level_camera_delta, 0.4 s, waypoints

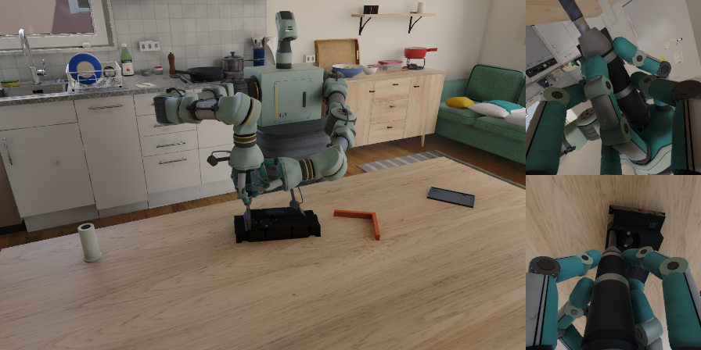R -44 473 923, 3 100 2, 25 -3 97, 23, tips 0 -23 145, 18 9 145, -15 7 143. L -45 438 930, -98 15 -16, 16 2 -99, 20, tips 0 29 146, 8 -10 142, -6 -10 142. Base. Camera 625, 0 41 91, 100 1 0

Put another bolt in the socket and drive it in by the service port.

R500496500500500500485t502523488i475481482m514490491 L500494500500500500486t500474489i487515489m513515488 B500500500
